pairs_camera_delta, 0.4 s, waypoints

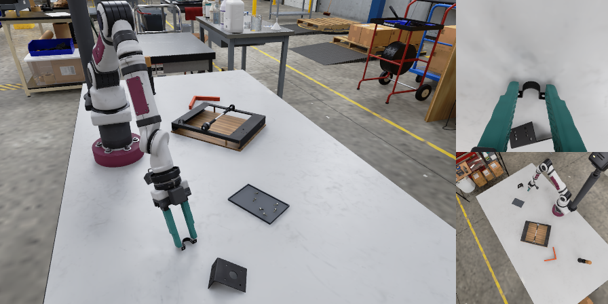R -103 206 737, 25 94 21, 76 -33 56, 32. Camera 575, 1 -86 -52

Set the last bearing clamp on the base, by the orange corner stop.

position x=+0 y=+0 z=+0 grip=-5
